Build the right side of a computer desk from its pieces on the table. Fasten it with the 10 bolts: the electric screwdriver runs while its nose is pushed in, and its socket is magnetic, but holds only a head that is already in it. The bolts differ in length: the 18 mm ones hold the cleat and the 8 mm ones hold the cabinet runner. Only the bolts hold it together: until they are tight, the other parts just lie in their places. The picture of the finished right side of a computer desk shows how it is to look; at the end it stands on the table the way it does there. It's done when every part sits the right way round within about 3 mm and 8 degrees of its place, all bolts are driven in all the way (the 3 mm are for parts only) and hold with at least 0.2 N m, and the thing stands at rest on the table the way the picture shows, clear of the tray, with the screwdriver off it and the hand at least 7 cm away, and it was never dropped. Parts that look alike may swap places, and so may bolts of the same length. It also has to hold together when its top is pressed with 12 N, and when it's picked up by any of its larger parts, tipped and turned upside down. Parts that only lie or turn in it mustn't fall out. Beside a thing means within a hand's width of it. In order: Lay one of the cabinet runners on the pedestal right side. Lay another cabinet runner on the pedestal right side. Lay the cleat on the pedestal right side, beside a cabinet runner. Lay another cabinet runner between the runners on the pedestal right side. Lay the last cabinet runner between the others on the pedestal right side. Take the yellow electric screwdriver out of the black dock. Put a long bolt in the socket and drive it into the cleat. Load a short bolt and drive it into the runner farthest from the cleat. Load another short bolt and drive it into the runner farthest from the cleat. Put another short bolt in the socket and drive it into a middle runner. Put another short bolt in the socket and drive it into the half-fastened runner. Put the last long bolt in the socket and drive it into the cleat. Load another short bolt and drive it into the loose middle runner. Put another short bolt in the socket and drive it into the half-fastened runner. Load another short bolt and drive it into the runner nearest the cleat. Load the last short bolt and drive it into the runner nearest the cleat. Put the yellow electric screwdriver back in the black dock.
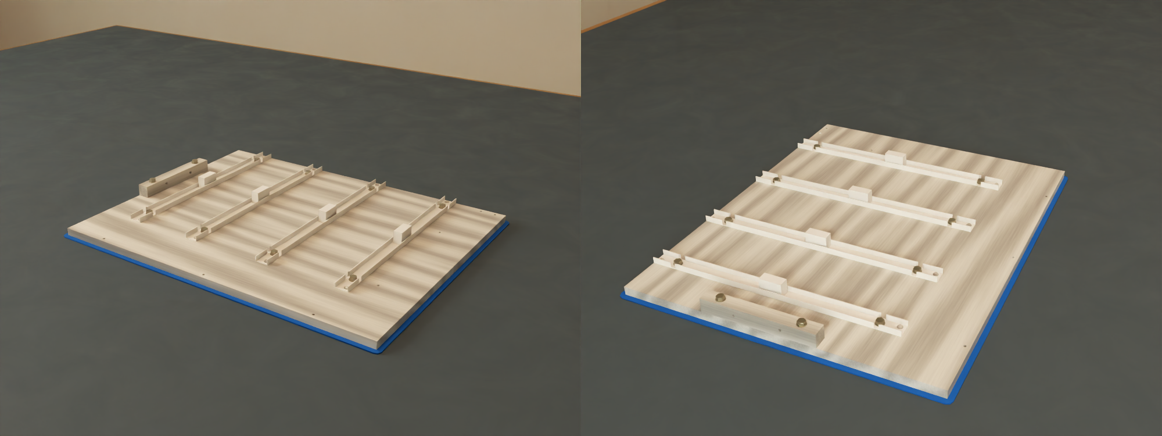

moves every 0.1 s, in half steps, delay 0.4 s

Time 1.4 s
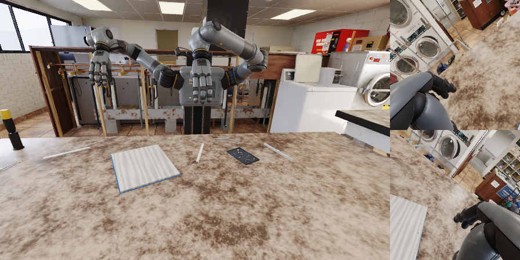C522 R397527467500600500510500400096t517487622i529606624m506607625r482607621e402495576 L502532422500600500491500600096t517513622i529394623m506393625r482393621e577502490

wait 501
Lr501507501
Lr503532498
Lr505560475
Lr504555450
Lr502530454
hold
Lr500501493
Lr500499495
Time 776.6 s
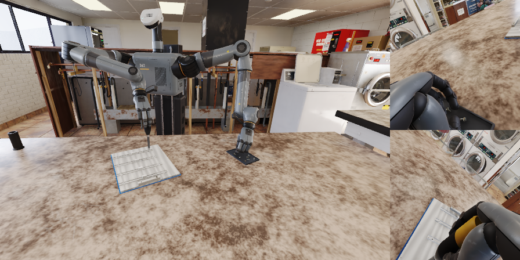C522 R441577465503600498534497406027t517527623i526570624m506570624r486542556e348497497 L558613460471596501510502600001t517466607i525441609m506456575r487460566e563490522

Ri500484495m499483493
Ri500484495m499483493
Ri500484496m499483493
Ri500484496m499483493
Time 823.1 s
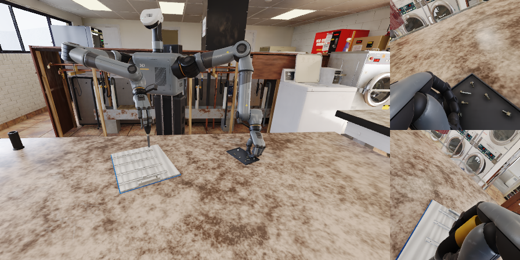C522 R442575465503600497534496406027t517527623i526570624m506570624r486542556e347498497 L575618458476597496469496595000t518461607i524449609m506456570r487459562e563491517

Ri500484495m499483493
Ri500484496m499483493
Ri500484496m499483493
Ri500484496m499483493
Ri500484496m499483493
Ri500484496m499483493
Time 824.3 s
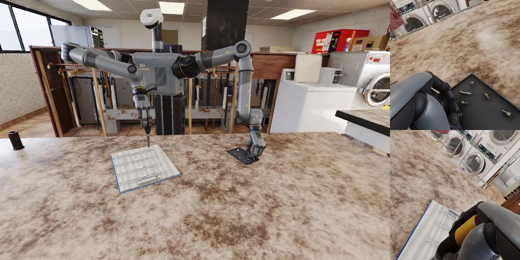C522 R442575465503600497534496406027t517527623i526570624m506570624r486542556e347498497 L575618458476597496469496595000t518461607i524449609m506456570r487459562e563491517

Ri500484496m499483493
Ri500484496m499483493
Ri500484495m499483493
Ri500484495m499483493
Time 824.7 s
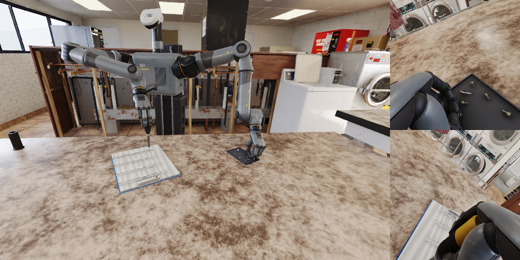C522 R442575465503600497534496406027t517527623i526570624m506570624r486542556e347498497 L575618458476597496469496595000t518461607i524449609m506456570r487459562e563491517

Ri500484495m499483493
Ri500484496m499483493
Ri500484496m499483493
Ri500484496m499483493
Ri500484496m499483493
Ri500484496m499483493
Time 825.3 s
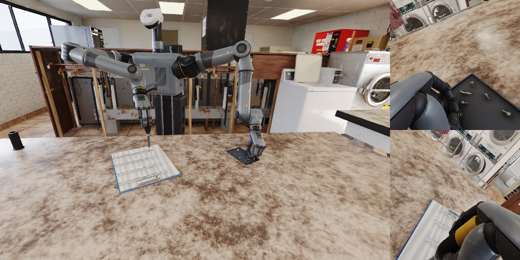C522 R442575465503600497534496406027t517527623i526570624m506570624r486542556e347498497 L575618458476597496469496595000t518461607i524449609m506456570r487459562e563491517

Ri500484495m499483493
Ri500484495m499483493
Ri500484495m499483493
Ri500484496m499483493
Ri500484496m499483493
Ri500484496m499483493
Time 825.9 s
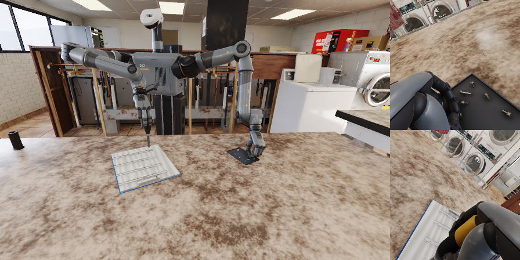C522 R442575465503600497534496406027t517527623i526570624m506570624r486542556e347498497 L575618458476597496469496595000t518461607i524449609m506456570r487459562e563491517

Ri500484496m499483493
Ri500484496m499483493
Ri500484496m499483493
Ri500484495m499483493
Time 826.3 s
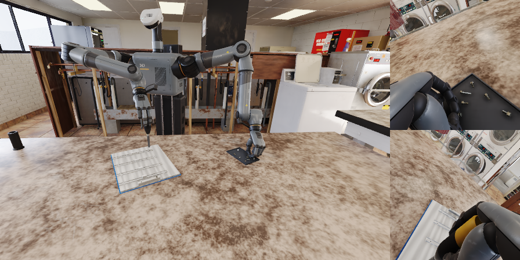C522 R442575465503600497534496406027t517527623i526570624m506570624r486542556e347498497 L575618458476597496469496595000t518461607i524449609m506456570r487459562e563491517

Ri500484495m499483493
Ri500484495m499483493
Ri500484496m499483493
Ri500484496m499483493
Ri500484496m499483493
Ri500484496m499483493
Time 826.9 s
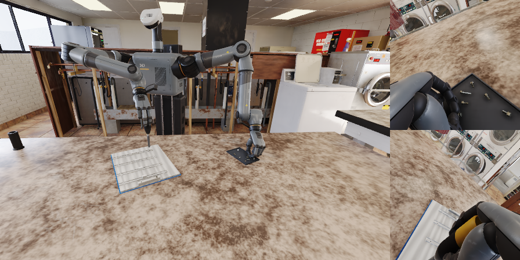C522 R442575465503600497534496406027t517527623i526570624m506570624r486542556e347498497 L575618458476597496469496595000t518461607i524449609m506456570r487459562e563491517

R502496501i500484496m499483493 L499496502
R504492500500502500500i500484495m499483493 L501482503
R508488497500506500500i500484495m499483493 L496462503499502502500
R512482494500510500500i500484495m499483493 L487446500502504505500
R515478492498510499500i500484496m499483493 L474448499502506510500
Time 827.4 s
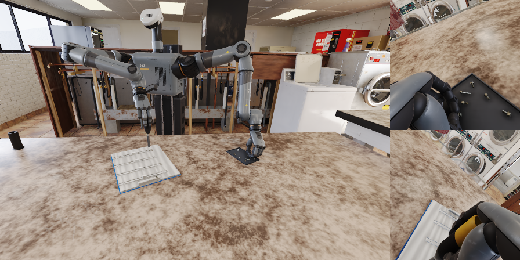C522 R442575465503600497534496406027t517527623i526570624m506570624r486542556e347498497 L575618458476597496469496595000t518461607i524449609m506456570r487459562e563491517

R516480490498510499500i500484496m499483493 L457466497503508517500e493480510
R518480491500512500500i500484496m499483493 L442482496504512524500i500502499
R521476488500514500500i500484496m499483493 L430490497507514528500
R527470486500516500500i500484496m499483493 L417490493508516533500
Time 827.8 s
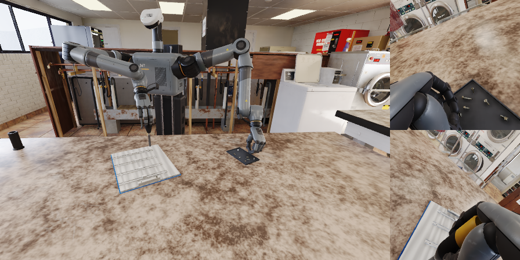C522 R444573464503600497529496404027t517527623i526570624m506570624r486542556e350497495 L573609458473596498471494596000t517461607i524449609m506456570r487459562e562486526

R529464485500518500500i500484496m499483493 L408490493511518537500
R532460484498520499500i500484495m499483493 L404492496513520537500
R534460485497520501500i500484495m499483493 L402492495513520537500
R536460486499520502500i500484495m499483493 L405492494513520537500
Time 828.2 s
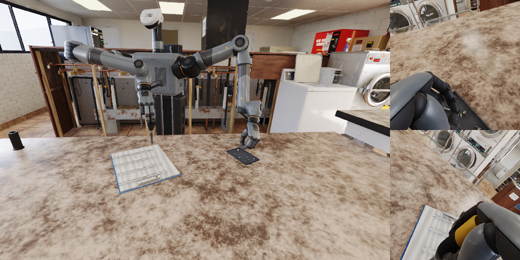C522 R448568461503600496519496402027t517527623i526570624m506570624r486542556e357496492 L559604457457590505482486597000t517461607i524449609m506456570r487459562e561484522

R536460484500520500500i500484496m499483493 L405490494516520536500
R535460483498520499500i500484496m499483493 L403488489518520536500
R534462485498520499500i500484496m499483493 L402490486519520534500
R534464485500520500500i500484496m499483493 L401494488520518532500
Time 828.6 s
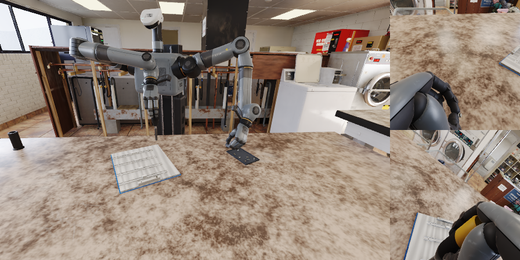C522 R456560458502600495504495400027t517527623i526570624m506570624r486542556e367492489 L537602456436574521502475597000t517461607i524449609m506456570r487459562e562489516

R535466483500520500500i500484496m499483493 L403496489521518530500
R533472483498520499500i500484495m499483493 L401494488523520531500
R531482486498518499500i500484495m499483493 L401490488523520531500
R525500494498512499500i500484495m499483493 L401488490524518529500
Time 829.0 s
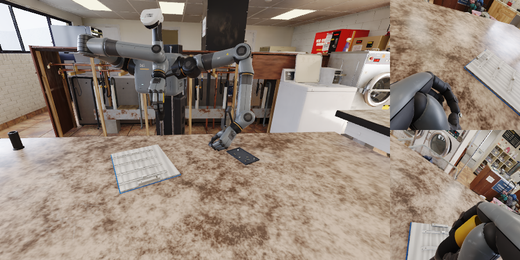C522 R464552454502600495488495401027t517527623i526570624m506570624r486542556e378489487 L515599454424552540524465590000t517461607i524449609m506456570r487459562e563499509

R517514502500508500500i500484496m499483493 L402490492525518526500e472556444
R509520504i500484496m499483493 L405490494524518523500
R504518506i500484496m499483493e506514496 L419490496519514520500
R500514504i500484496m499483493 L444494497515510514500
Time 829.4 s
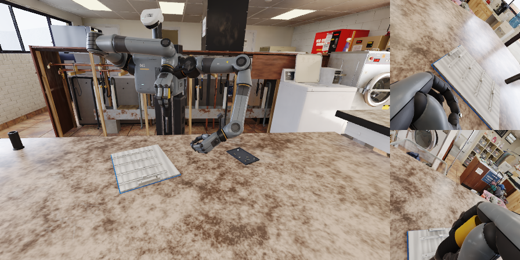C522 R471547451501600494474495404027t517527623i526570624m506570624r486542556e389488486 L494597452423525559546458578000t517461607i524450609m506456570r487459562e560514499

R500506504i500484496m499483493 L468494498509506509500
Ri500484495m499483493 L487496500
Ri500484495m499483493
Ri500484495m499483493
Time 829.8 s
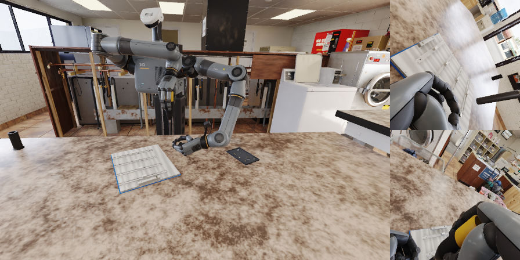C522 R473552451501600495472495404027t517527623i526570624m506570624r486542556e391490486 L475594451429501570562455564000t517461607i524450609m506456570r487459562e554524489

Ri500484496m499483493
Ri500484496m499483493
Ri500484496m499483493
Ri500484496m499483493 L499500502
